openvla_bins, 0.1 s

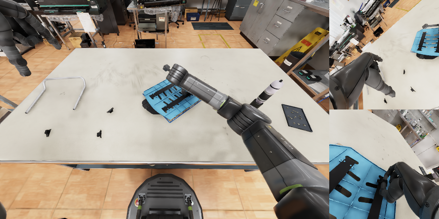R 138 -93 643, 7 56 83, 81 -52 28, 0, tips 18 35 106, 19 54 108, 7 44 66, -10 41 60, -22 40 54. L -298 -130 267, 0 59 81, -1 81 -59, 72, tips 15 12 123, 15 -105 124, 6 -44 75, -10 -40 66, -21 -39 59. Base. Camera 1252, 0 -59 -81

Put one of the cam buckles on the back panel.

128 129 127 128 128 128 2 128 128 128 128 128 128 128 128 128 128 128 128 128 128 128 128 128 128 128 128 128 191 128 128 128 128 128 128 128 128 128 128 128 128 128 128 128 128 128 128
